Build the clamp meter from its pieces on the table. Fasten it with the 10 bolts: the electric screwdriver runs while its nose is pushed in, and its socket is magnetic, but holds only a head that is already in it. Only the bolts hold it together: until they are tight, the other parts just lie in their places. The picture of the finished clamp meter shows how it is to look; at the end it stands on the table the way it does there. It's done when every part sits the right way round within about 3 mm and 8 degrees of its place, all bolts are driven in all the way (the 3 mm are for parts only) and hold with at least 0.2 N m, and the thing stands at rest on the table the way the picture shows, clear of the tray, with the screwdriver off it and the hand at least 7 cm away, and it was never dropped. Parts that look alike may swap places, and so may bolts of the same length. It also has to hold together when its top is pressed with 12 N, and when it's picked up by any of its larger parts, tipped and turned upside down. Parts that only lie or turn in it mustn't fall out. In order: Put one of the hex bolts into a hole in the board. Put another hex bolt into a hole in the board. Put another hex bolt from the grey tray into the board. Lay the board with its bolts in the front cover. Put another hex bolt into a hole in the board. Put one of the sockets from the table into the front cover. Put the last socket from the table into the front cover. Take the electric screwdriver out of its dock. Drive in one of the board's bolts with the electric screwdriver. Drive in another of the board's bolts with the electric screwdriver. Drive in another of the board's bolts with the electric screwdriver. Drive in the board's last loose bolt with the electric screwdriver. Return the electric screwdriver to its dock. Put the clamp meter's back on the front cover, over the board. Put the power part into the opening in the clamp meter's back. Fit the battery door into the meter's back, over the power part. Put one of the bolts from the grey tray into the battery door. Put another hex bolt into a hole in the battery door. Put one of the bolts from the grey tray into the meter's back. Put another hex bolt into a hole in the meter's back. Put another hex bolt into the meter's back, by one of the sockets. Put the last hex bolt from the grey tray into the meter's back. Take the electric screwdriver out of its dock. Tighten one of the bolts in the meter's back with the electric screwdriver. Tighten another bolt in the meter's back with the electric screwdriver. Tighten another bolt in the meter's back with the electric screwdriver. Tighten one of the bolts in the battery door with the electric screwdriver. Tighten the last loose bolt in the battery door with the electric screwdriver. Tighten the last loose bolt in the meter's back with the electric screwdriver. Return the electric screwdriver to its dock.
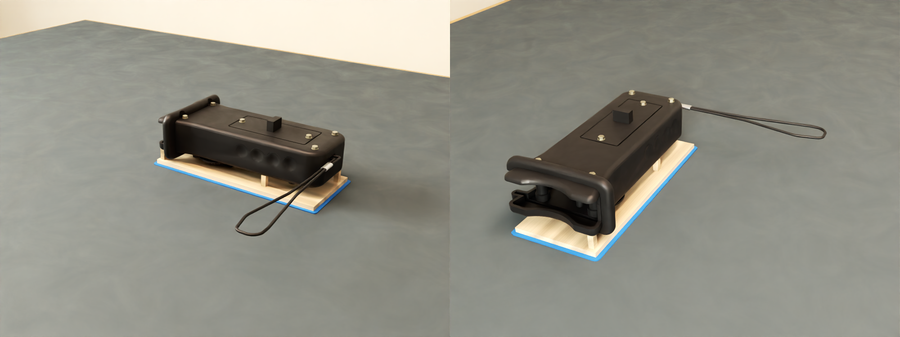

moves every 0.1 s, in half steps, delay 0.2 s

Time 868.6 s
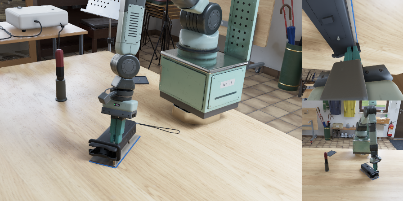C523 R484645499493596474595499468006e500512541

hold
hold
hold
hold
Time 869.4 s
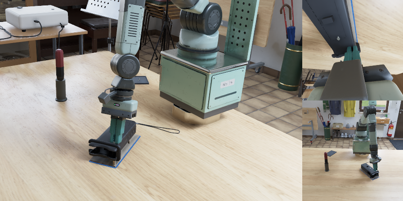C523 R484645499493596474595499468007e500512541

hold
hold
hold
hold
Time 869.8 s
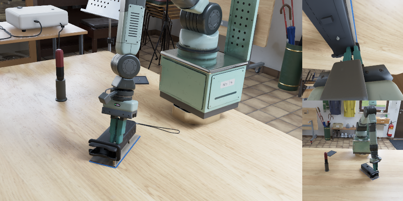C523 R484645499493596474595499468010e500512541

hold
hold
hold
hold
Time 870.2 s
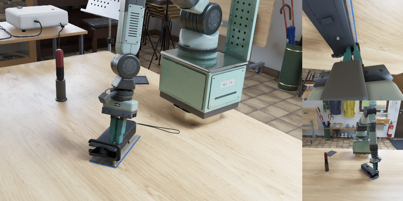C523 R484645499493596474595499468010e500512541

hold
hold
hold
hold
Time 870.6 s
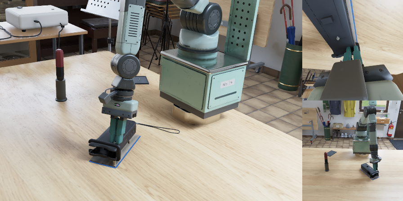C523 R484645499493596474595499468010e500512541

hold
hold
hold
hold
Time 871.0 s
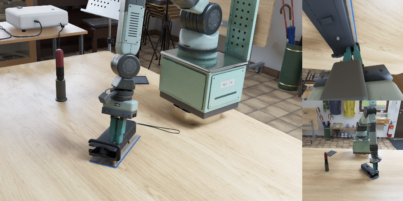C523 R484645499493596474595499468010e500512541

hold
hold
hold
hold
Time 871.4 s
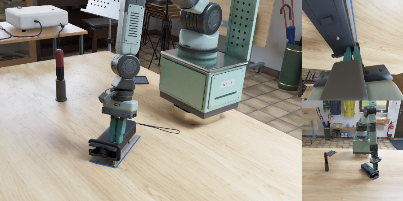C523 R484645499493596474595499468010e500512541

hold
hold
hold
hold
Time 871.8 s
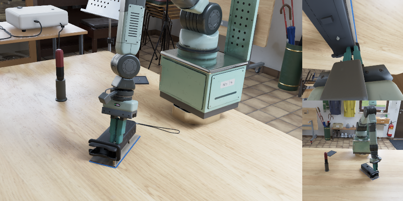C523 R484645499493596474595499468010e500512541

hold
hold
hold
hold
